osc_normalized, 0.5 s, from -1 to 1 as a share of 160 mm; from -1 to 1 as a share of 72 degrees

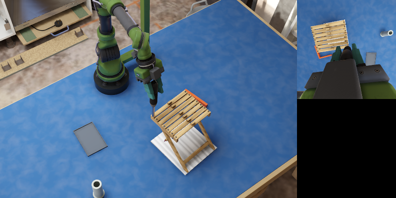R 397 -29 370, 39 2 -92, 14 -99 3, 32. Camera 1139 -574 1605, -48 33 -81, 57 82 0

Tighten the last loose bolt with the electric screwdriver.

[-0.007, 0.041, 0.040, -0.032, -0.008, -0.009, 0.99]
